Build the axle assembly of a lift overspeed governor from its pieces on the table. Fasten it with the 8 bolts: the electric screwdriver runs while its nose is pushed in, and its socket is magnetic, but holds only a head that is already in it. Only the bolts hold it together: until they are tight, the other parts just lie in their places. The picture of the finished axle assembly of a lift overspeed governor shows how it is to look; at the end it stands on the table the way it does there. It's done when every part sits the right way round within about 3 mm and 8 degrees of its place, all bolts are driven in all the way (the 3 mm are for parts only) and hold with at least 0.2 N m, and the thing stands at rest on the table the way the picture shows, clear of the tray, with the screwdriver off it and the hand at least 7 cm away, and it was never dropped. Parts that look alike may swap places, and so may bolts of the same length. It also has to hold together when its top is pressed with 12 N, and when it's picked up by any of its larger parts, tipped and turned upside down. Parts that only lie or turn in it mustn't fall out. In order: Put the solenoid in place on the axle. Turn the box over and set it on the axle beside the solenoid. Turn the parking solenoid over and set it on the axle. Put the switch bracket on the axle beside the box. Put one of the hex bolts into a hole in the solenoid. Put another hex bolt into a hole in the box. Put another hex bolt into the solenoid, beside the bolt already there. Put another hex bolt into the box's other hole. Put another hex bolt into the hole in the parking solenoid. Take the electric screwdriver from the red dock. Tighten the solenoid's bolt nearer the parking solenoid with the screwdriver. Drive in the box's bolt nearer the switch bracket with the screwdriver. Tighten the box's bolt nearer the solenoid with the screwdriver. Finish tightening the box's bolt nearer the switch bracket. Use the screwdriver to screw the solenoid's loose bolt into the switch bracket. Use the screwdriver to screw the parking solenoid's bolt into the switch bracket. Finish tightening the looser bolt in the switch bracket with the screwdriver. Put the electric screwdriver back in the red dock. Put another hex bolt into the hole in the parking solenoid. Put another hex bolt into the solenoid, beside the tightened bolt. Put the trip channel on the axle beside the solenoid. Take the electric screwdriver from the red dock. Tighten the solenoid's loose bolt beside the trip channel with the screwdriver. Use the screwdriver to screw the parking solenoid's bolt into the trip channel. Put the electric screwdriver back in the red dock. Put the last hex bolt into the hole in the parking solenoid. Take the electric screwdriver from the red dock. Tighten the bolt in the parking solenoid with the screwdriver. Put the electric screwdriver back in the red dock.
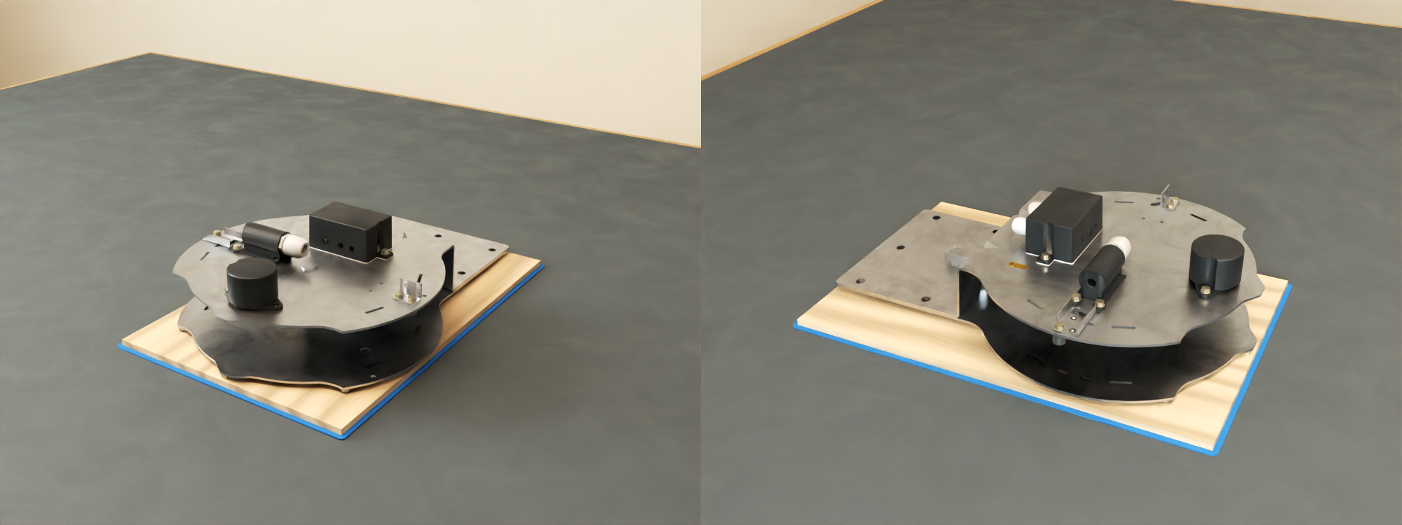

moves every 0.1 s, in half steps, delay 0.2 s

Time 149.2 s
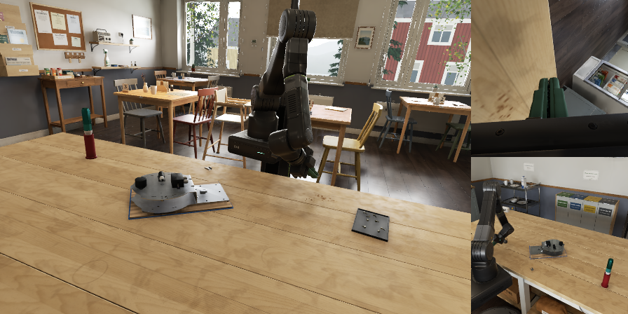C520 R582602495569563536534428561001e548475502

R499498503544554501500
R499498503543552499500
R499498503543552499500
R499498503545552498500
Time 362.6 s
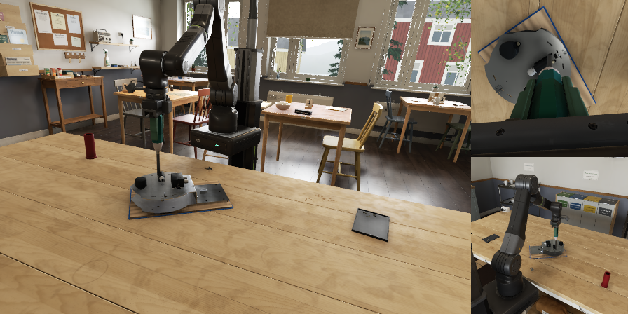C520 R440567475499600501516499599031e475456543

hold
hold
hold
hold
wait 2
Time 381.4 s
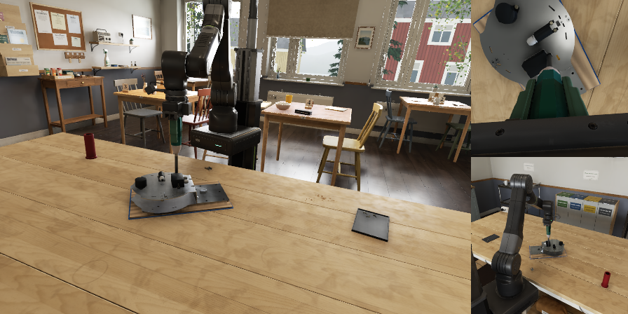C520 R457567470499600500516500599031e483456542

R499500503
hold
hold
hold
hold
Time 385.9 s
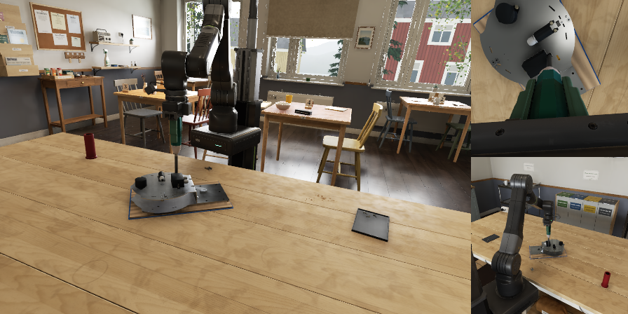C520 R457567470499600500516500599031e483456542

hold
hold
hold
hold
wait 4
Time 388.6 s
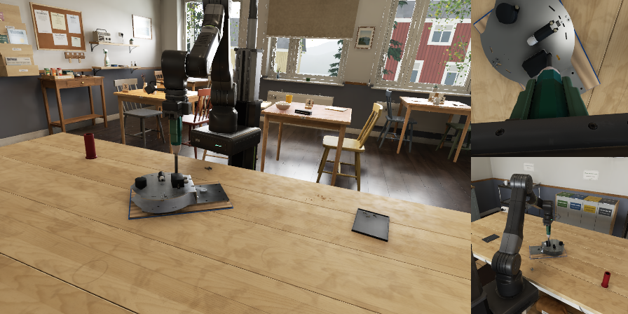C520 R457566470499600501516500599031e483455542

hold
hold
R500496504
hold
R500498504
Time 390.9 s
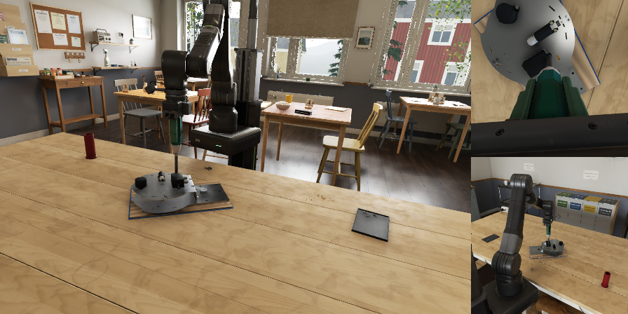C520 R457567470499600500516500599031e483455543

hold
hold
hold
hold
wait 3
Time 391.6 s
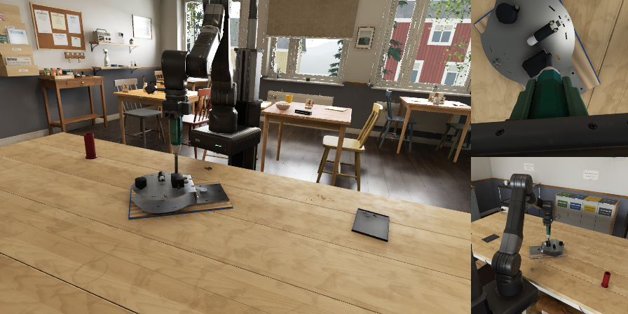C520 R457567470499600500516500599031e483455543

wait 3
R499500503
R499498503
R501496502
hold
hold
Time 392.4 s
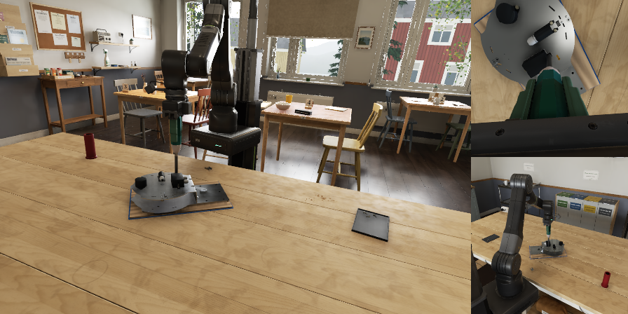C520 R457566470499600500516500599031e483455543

R500496504
hold
hold
R499498503
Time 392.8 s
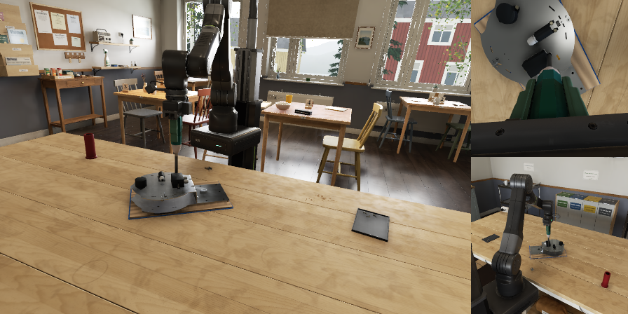C520 R457566470499600500516500599031e483455543

R499500503
R499502503
hold
R499504503
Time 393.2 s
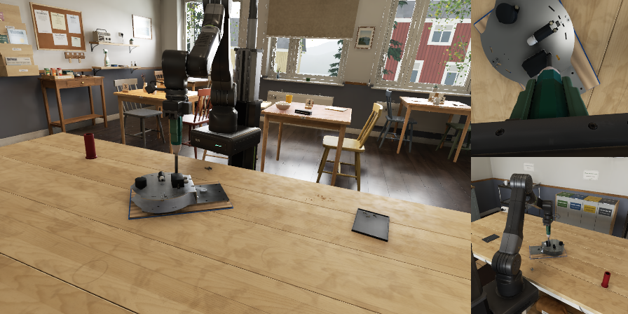C520 R457566470499600500516500599031e483455543

hold
hold
hold
hold
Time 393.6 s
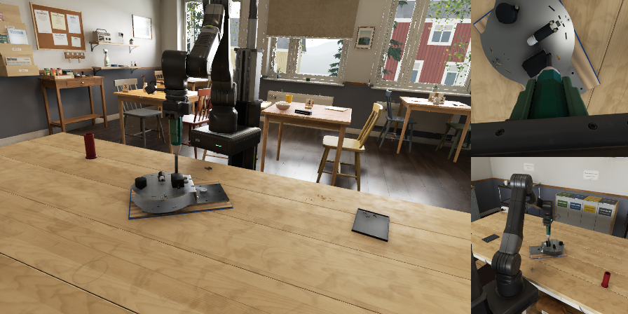C520 R457567470499600500516500599031e483455542

hold
hold
hold
hold
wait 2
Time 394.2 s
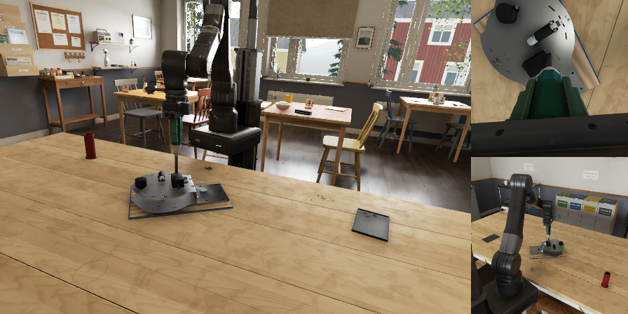C520 R457567470499600500516500599031e483455542

hold
hold
hold
hold
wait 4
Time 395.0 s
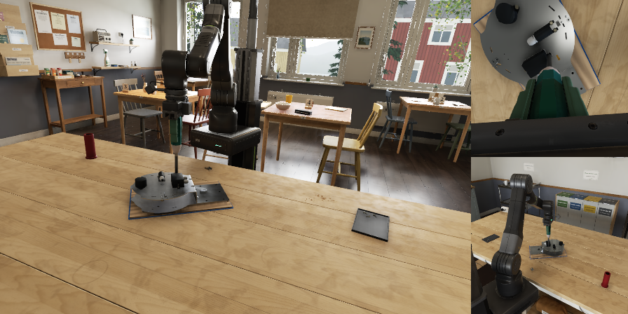C520 R457567470499600500516500599031e483455542

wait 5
R499500503
R499498503
R501496502
hold
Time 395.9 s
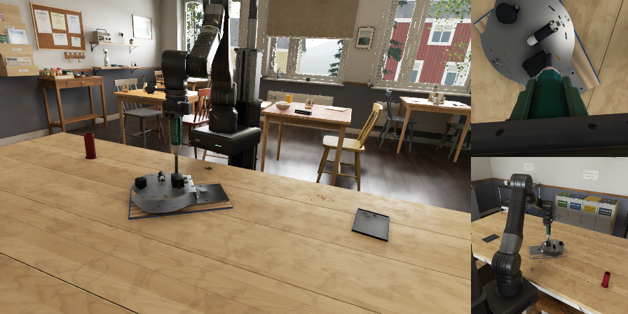C520 R457567470499600500516500599031e483455542

R499496503
R497496504500500500500
hold
R499498503
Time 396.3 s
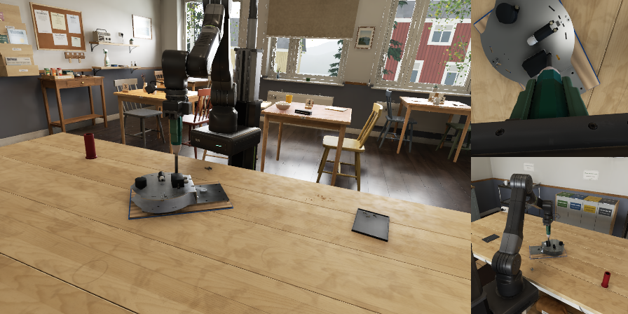C520 R457566470499600501516500599031e483455543

hold
R500500504
R499502503
R499504503
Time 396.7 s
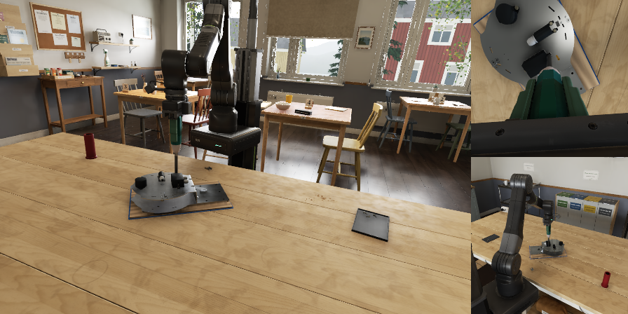C520 R457566470499600501516499599031e483455542

hold
hold
hold
hold
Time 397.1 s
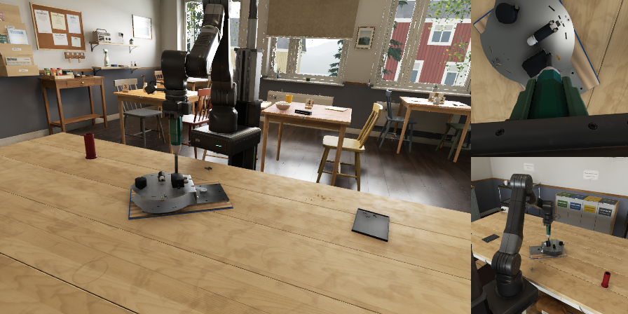C520 R457567470499600500516500599031e483455542

hold
hold
hold
hold
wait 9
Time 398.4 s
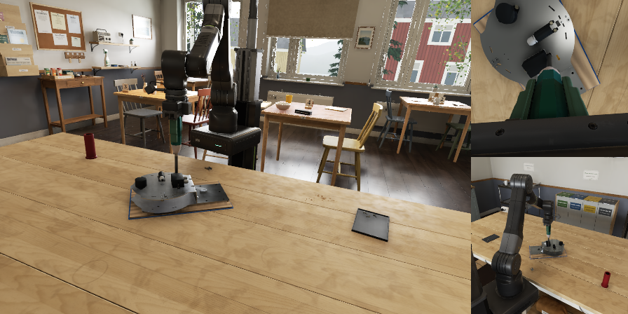C520 R457567470499600500516500599031e483455542

hold
hold
hold
hold
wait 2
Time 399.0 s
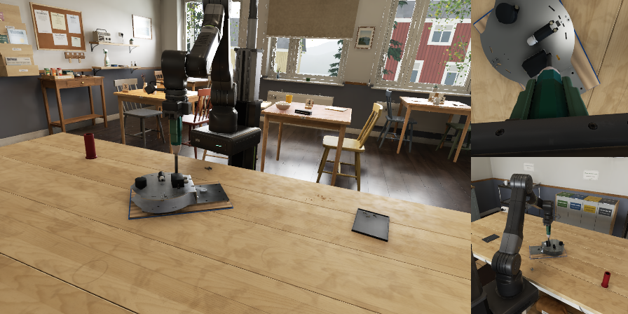C520 R457567470499600500516500599031e483455542

hold
R499500503
R499498503
R499496503
hold
R499496503
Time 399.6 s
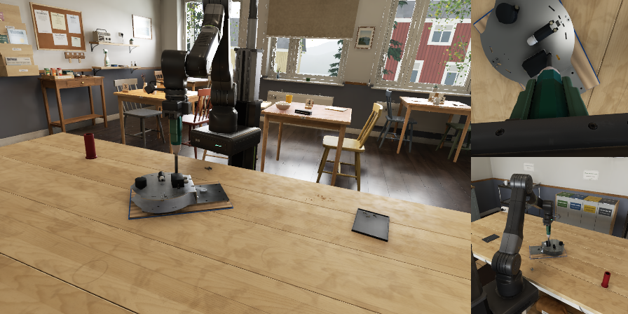C520 R457566470499600501516500599031e483455542

hold
R500496504
R500498504
hold
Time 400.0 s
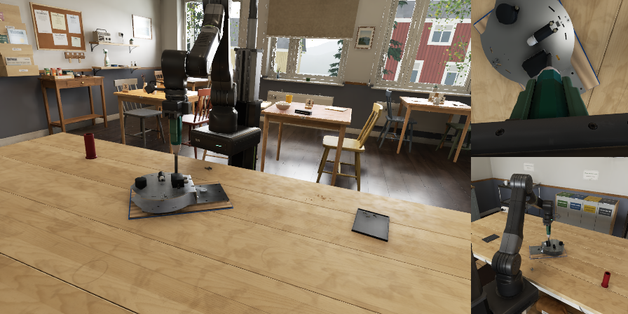C520 R457566470499600501516499599031e483455542

R499500503
R499502503
R499504503
hold
R499504503
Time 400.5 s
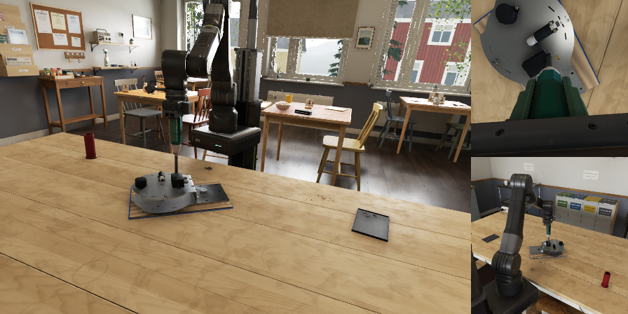C520 R457566470499600501516500599031e483455543

hold
hold
hold
hold
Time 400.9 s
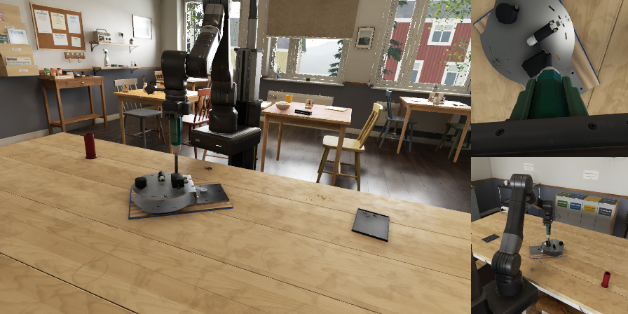C520 R457567470499600500516500599031e483455542

hold
hold
hold
hold
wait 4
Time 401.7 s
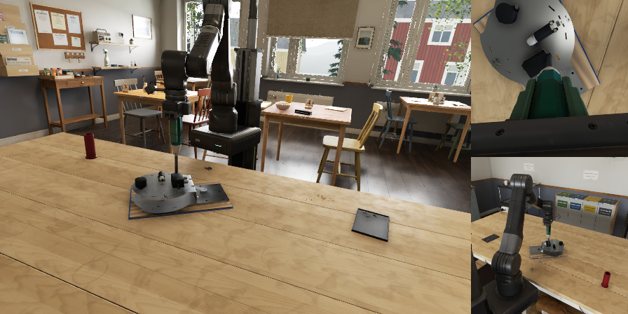C520 R457567470499600500516500599031e483455542

hold
hold
hold
hold
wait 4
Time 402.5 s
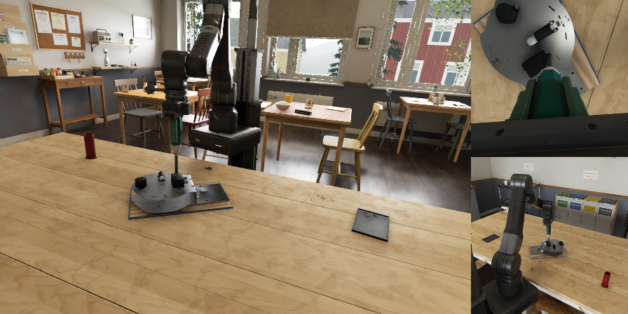C520 R457567470499600500516500599031e483455542

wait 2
R499504503
R499506503
R499508503
R499508503
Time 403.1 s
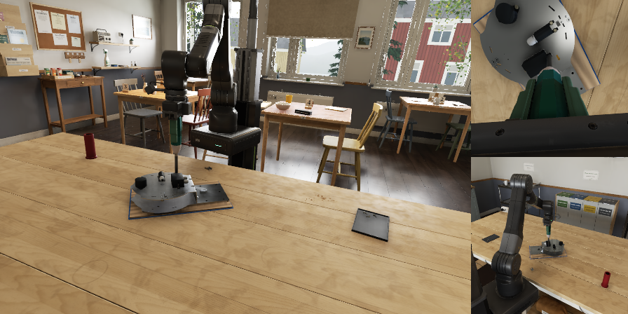C520 R457567470499600500516500599031e483455542

R499508503
hold
hold
hold
hold
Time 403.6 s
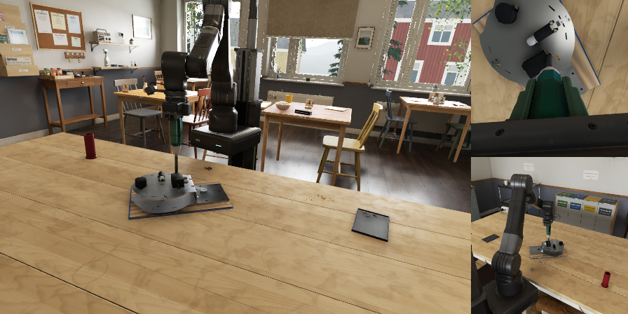C520 R457567470499600501516500599031e482456542

hold
hold
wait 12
R499502503
R499500503
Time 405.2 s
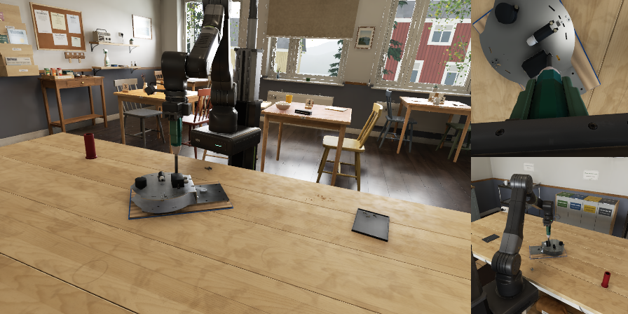C520 R457567470499600501516500599031e482456542

R500500504
hold
hold
R499502503
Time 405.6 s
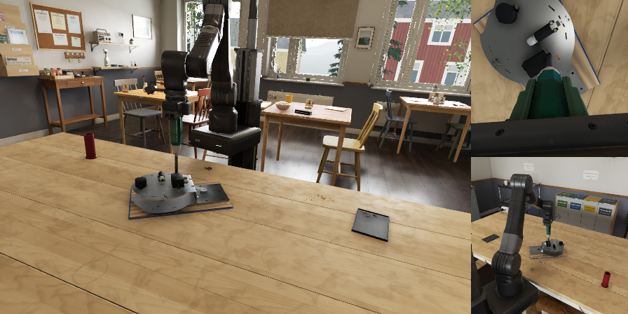C520 R457567470499600500516500599031e483456542

hold
hold
hold
hold
hold
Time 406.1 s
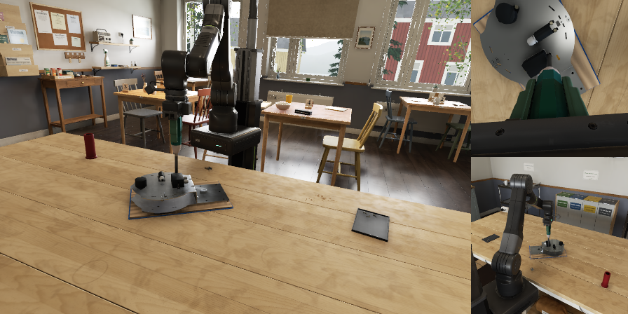C520 R457567470499600501516500599031e483455542

hold
hold
hold
hold
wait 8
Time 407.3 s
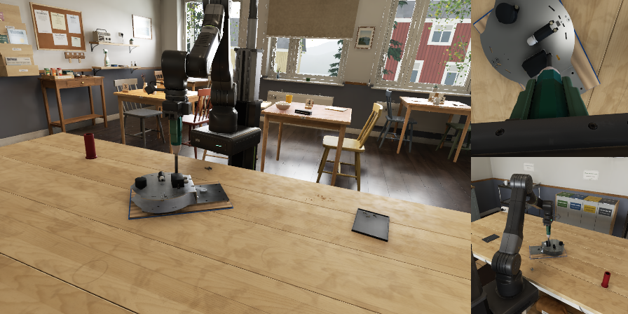C520 R457567470499600500516500599031e483455542

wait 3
R499502503
R499500503
R501498502
R501496502
hold
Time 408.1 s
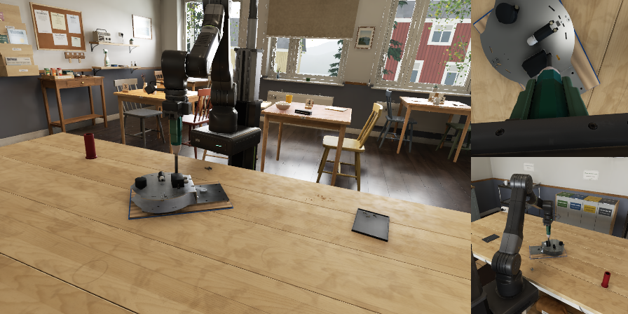C520 R457567470499600501516500599031e483455542

R499496503
hold
hold
R499498503
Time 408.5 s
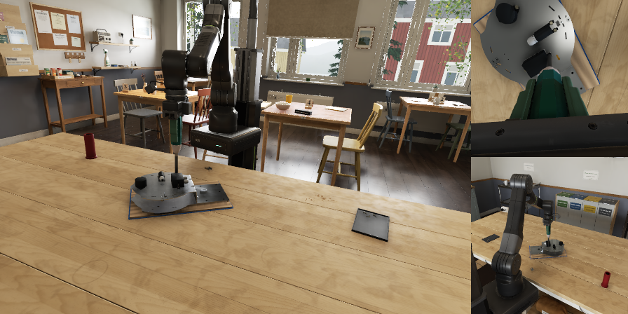C520 R457566470499600501516499599031e483455542

hold
R499502503
hold
R499504503
hold
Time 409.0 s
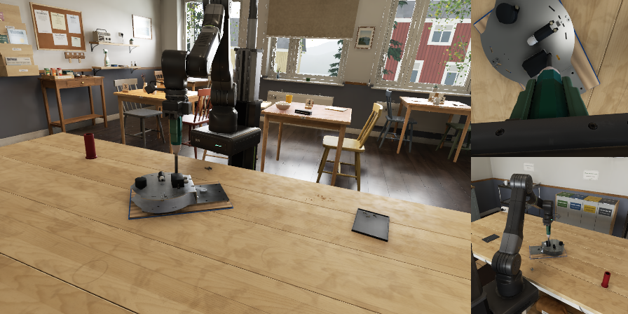C520 R457566470499600501516500599031e483455542

hold
hold
hold
hold
hold
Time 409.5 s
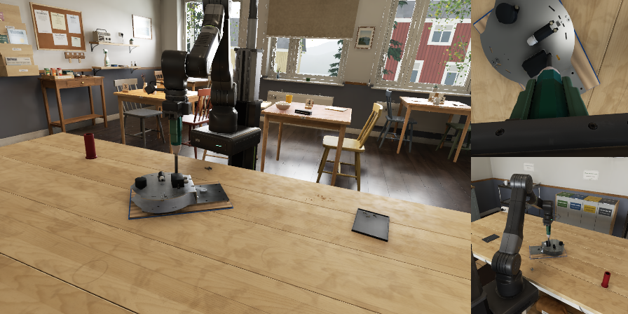C520 R457567470499600501516499599031e483456542

hold
hold
hold
hold
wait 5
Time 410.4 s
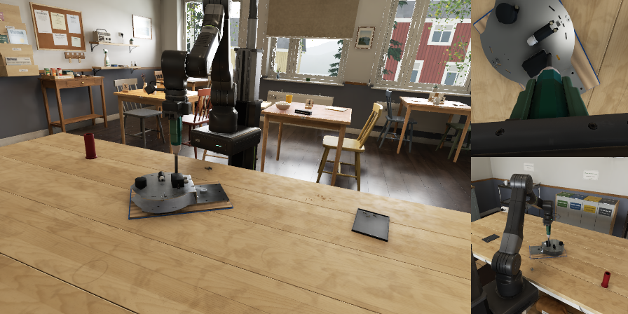C520 R457567470499600501516499599031e483456542

hold
hold
hold
hold
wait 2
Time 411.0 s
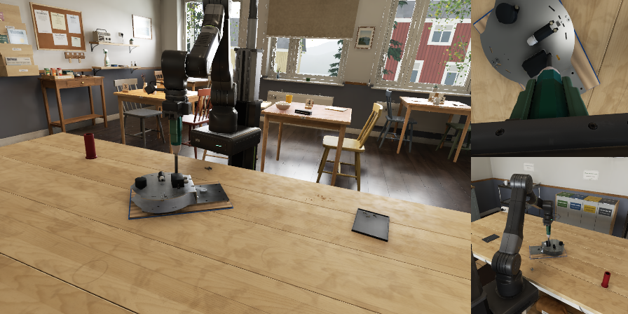C520 R457567470499600501516499599031e483456542

hold
hold
hold
R499500503
R499498503
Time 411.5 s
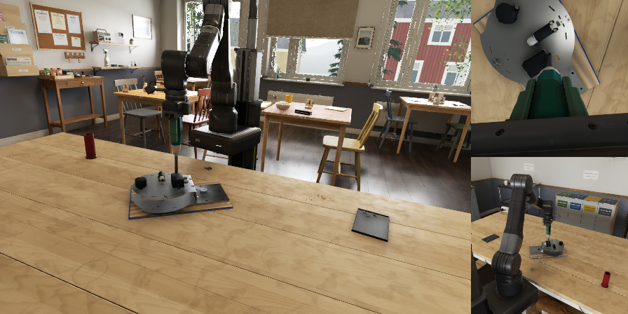C520 R457567470499600501516499599031e483456542

R501496502
hold
R500496504
hold
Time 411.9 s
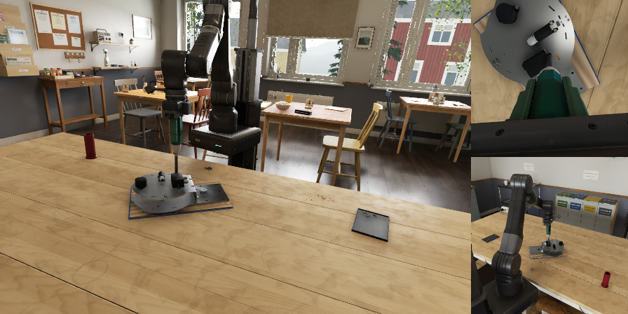C520 R457566470499600501516499599031e483455542

hold
R499498503
hold
R499500503
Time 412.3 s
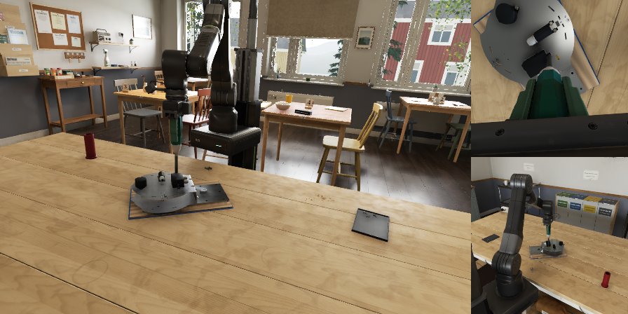C520 R457566470499600501516500599031e483455543

R499502503
R499504503
hold
hold
